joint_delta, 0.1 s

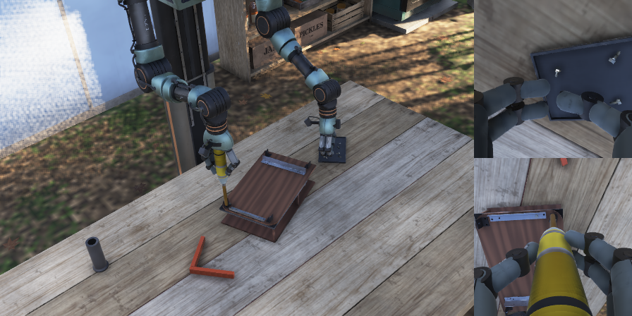R joints 9 6 94 6 -104 160, 464 -270 989, -1 0 -100, -93 -36 1, 23, tips 0 -21 144, 12 19 146, -12 21 146. L joints 9 -3 56 3 -56 -64, 462 190 788, 16 -9 -98, -45 88 -15, 6, tips 0 12 129, 12 -11 131, -12 -11 130. Torso joints 943. Base. Camera 1488 -938 2012, -63 45 -63, 63 77 -8

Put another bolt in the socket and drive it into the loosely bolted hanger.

R503499499499498500485t500523490i500481493m500479492 L500500500500500500501t500501500i500500500m500500500 B500500500
